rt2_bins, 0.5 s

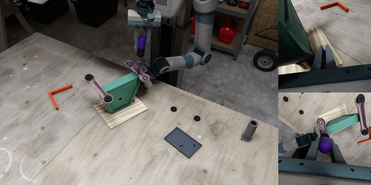R 463 128 343, 0 -9 -100, 58 -81 8, 33. L 486 27 22, 63 -54 -56, -66 -75 0, 8. Base. Camera 1257 616 976, -61 -38 -70, -53 85 0

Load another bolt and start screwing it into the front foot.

0 127 127 128 128 137 253 253 128 128 128 128 128 128 237 128 128 128
